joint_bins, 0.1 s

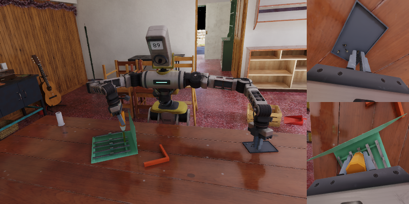R joints 91 48 -81 101 -75 91 125, 433 -162 908, -8 25 -96, 95 32 1, 33. L joints 48 85 -55 79 -92 82 119, 372 567 785, 0 -1 -100, 81 58 0, 11. Torso joints 300. Base. Camera 1347 304 1417, -89 -27 -37, -26 96 -6

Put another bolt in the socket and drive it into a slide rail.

128 128 128 128 128 128 128 52 128 127 128 128 128 128 128 26 128 128 128 128
